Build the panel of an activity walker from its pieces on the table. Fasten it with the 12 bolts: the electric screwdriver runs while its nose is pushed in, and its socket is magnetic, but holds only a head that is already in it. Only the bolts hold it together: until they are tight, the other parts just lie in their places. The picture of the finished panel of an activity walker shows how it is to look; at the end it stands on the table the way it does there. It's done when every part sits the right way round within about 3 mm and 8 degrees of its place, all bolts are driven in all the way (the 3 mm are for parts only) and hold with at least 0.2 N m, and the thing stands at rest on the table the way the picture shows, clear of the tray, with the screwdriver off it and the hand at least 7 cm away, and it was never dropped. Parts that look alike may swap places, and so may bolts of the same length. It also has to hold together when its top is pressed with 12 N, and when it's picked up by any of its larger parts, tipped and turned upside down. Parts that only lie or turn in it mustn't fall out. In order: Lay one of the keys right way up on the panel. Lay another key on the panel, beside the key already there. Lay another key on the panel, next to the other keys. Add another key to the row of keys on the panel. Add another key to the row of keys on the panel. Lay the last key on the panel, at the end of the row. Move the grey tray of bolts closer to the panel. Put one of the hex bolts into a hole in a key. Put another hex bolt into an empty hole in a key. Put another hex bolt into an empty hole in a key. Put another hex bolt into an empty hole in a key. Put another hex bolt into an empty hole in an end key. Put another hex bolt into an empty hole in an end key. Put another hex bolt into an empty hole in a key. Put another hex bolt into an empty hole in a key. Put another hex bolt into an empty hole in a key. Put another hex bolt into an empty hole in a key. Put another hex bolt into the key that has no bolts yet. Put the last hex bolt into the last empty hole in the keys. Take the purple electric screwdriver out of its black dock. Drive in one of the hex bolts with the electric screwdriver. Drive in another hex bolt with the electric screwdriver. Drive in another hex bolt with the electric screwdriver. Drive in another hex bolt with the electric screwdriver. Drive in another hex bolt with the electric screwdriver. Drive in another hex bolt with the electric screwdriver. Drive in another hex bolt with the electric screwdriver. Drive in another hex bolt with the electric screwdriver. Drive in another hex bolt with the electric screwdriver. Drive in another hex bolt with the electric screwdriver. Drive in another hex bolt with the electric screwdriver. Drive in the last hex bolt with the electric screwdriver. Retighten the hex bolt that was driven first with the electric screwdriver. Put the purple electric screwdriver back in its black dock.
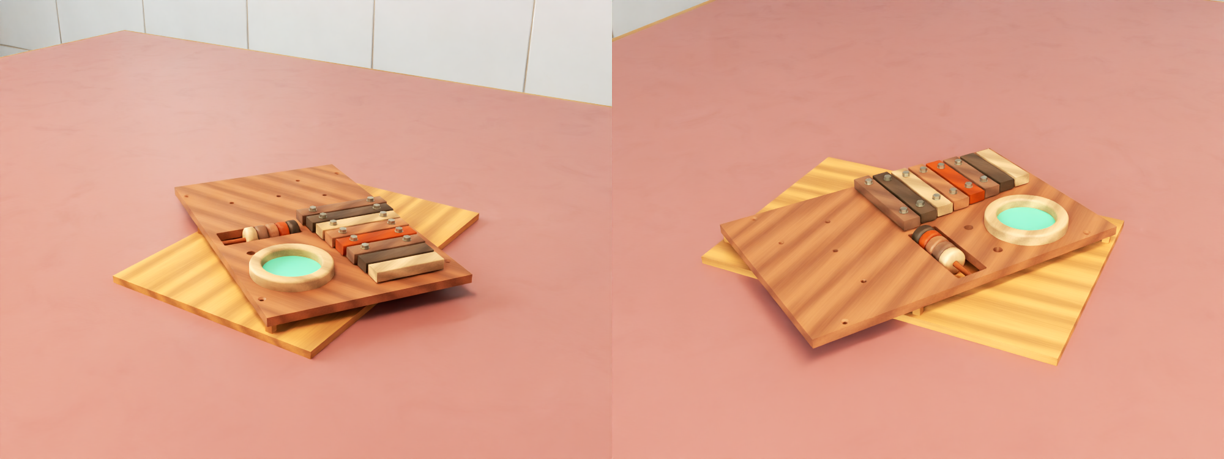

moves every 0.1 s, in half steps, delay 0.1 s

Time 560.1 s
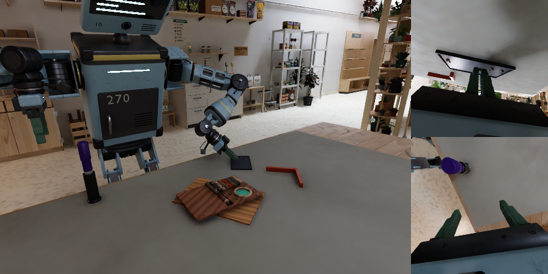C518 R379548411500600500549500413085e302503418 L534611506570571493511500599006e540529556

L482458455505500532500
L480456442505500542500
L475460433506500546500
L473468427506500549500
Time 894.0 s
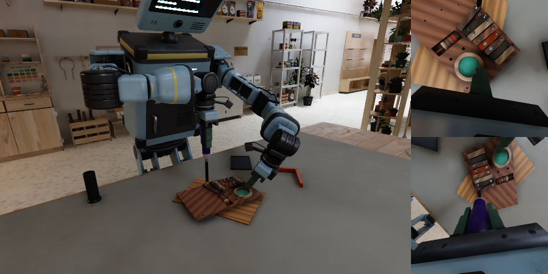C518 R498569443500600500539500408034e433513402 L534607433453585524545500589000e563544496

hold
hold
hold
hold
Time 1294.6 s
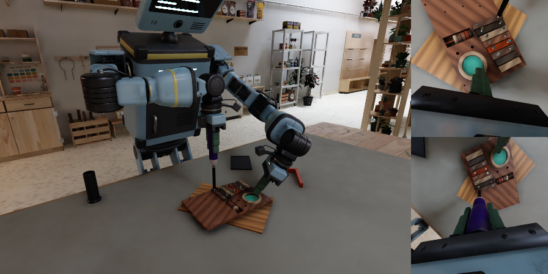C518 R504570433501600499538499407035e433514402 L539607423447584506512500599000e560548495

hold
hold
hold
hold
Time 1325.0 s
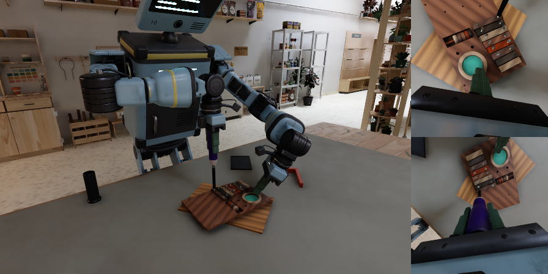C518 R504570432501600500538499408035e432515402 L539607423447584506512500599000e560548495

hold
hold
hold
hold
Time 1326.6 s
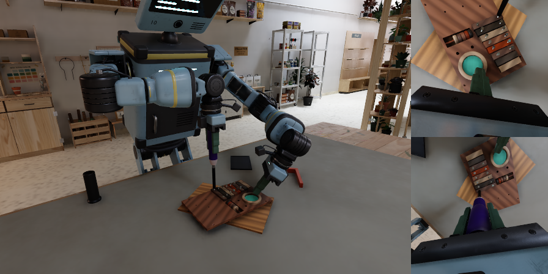C518 R504570432501600500538499408035e432515402 L539607423447584506512500599000e560548495

hold
hold
hold
hold
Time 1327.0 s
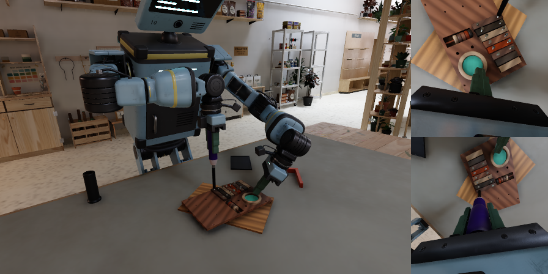C518 R504570432501600500538499408035e432515402 L539607423447584506512500599000e560548495

hold
hold
hold
hold
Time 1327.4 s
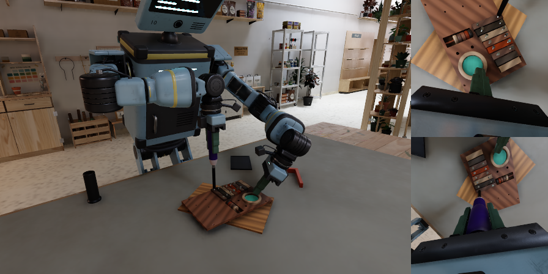C518 R504570432501600500538499408035e432515402 L539607423447584506512500599000e560548495

hold
hold
hold
hold
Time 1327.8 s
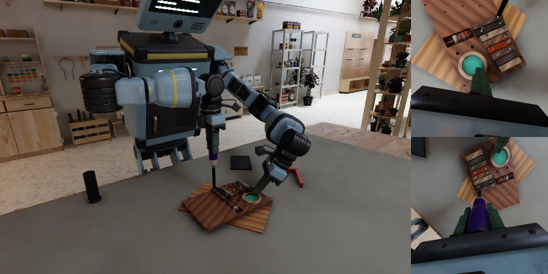C518 R504570432501600500538499408035e432515402 L539607423447584506512500599000e560548495

hold
hold
hold
hold
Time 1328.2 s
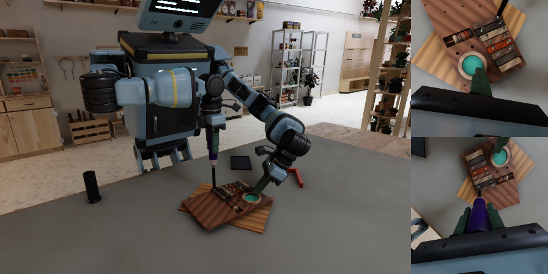C518 R504570432501600500538499408035e432515402 L539607423447584506512500599000e560548495

hold
hold
hold
hold
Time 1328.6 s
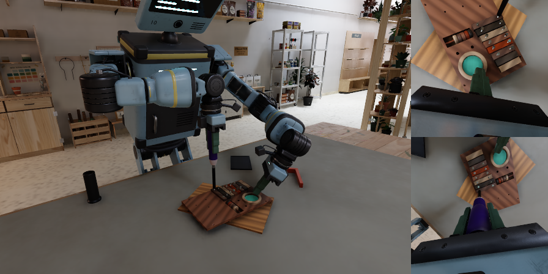C518 R504570432501600500538499408035e432515402 L539607423447584506512500599000e560548495

hold
hold
hold
hold
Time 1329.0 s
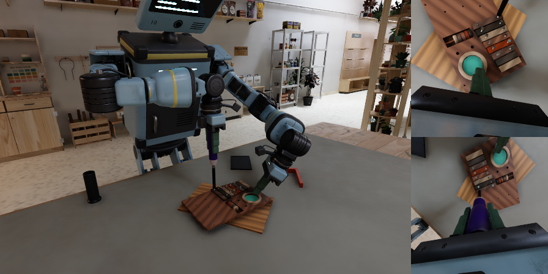C518 R504570432501600500538499408035e432515402 L539607423447584506512500599000e560548495

hold
hold
hold
hold
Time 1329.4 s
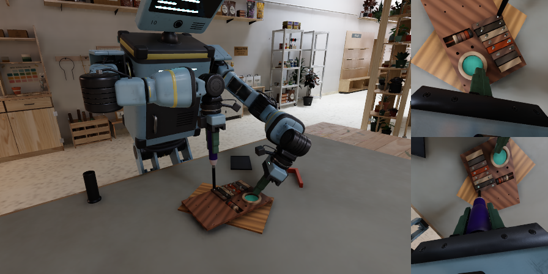C518 R504570432501600500538499408035e432515402 L539607423447584506512500599000e560548495

hold
hold
hold
hold
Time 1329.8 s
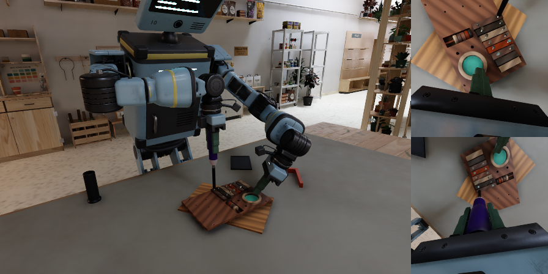C518 R504570432501600500538499408035e432515402 L539607423447584506512500599000e560548495

hold
hold
hold
hold
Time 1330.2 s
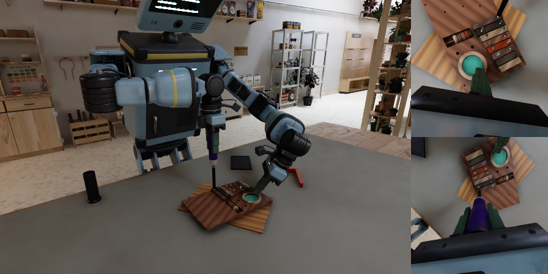C518 R504570432501600500538499408035e432515402 L539607423447584506512500599000e560548495

hold
hold
hold
hold
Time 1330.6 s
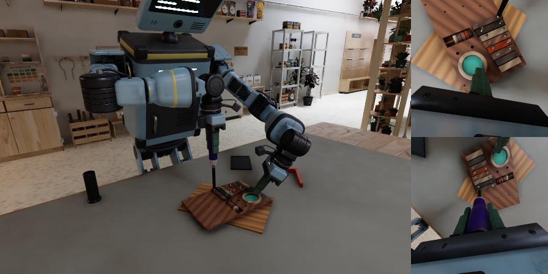C518 R504570432501600500538499408035e432515402 L539607423447584506512500599000e560548495

hold
hold
hold
hold
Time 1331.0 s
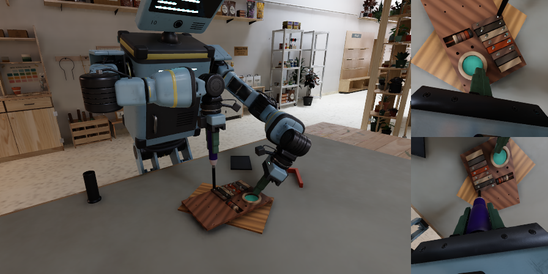C518 R504570432501600500538499408035e432515402 L539607423447584506512500599000e560548495

hold
hold
hold
hold
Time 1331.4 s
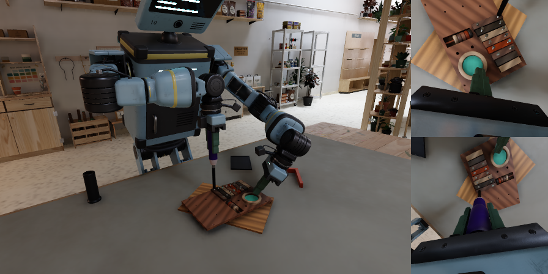C518 R504570432501600500538499408035e432515402 L539607423447584506512500599000e560548495

R502498499
hold
hold
hold
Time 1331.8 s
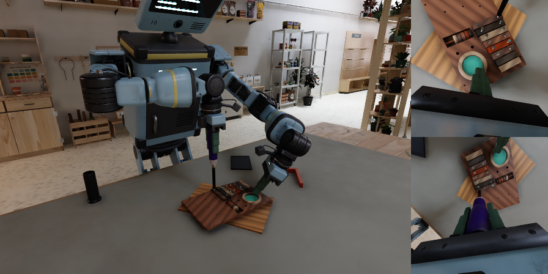C518 R504570432501600500538499408035e433515402 L539607423447584506512500599000e560548495

R500498497
hold
hold
hold
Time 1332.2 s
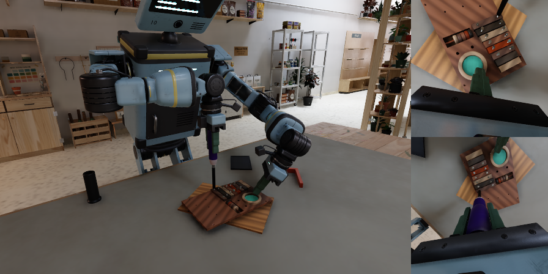C518 R504570432501600500538499408035e432515402 L539607423447584506512500599000e560548495

hold
hold
hold
hold
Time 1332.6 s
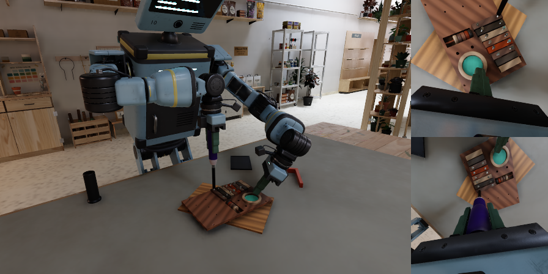C518 R504570432501600500538499408035e432515402 L539607423447584506512500599000e560548495

hold
hold
hold
hold
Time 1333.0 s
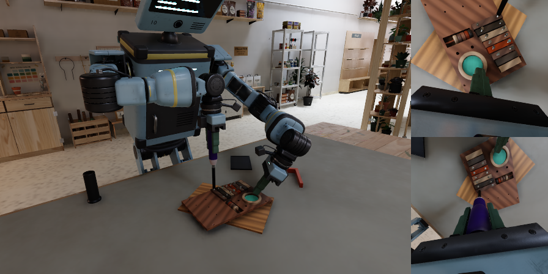C518 R504570432501600500538499408035e432515402 L539607423447584506512500599000e560548495

hold
hold
hold
hold
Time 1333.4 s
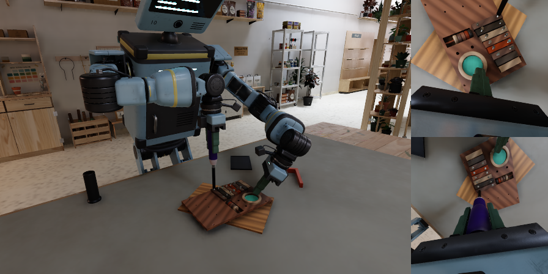C518 R504570432501600500538499408035e432515402 L539607423447584506512500599000e560548495

hold
hold
hold
hold
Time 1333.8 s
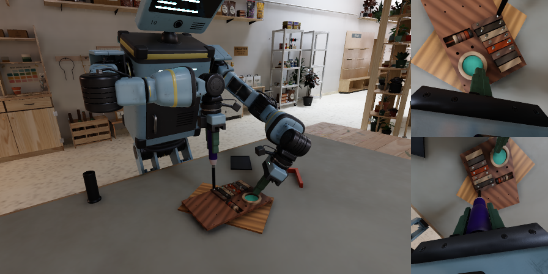C518 R504570432501600500538499408035e432515402 L539607423447584506512500599000e560548495

hold
hold
hold
hold
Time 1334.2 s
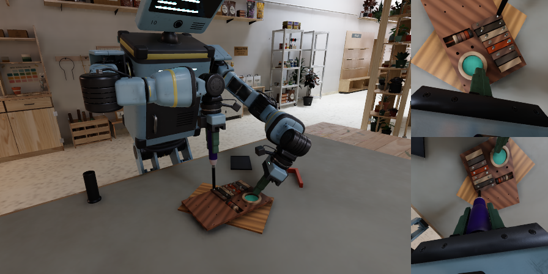C518 R504570432501600500538499408035e432515402 L539607423447584506512500599000e560548495

hold
hold
hold
hold
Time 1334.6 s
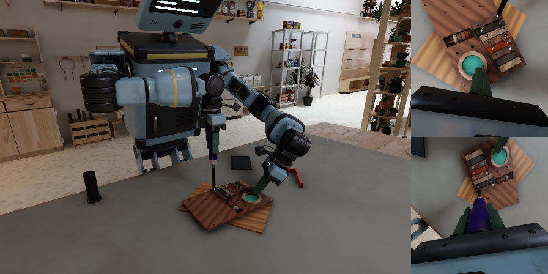C518 R504570432501600500538499408035e432515402 L539607423447584506512500599000e560548495

hold
hold
hold
hold
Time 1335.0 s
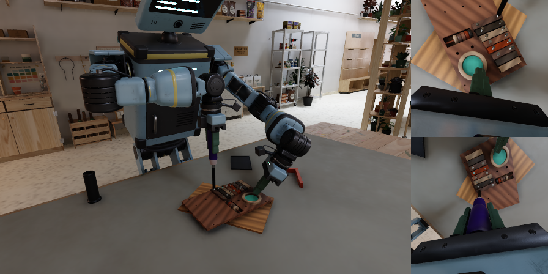C518 R504570432501600500538499408035e432515402 L539607423447584506512500599000e560548495

hold
hold
hold
hold
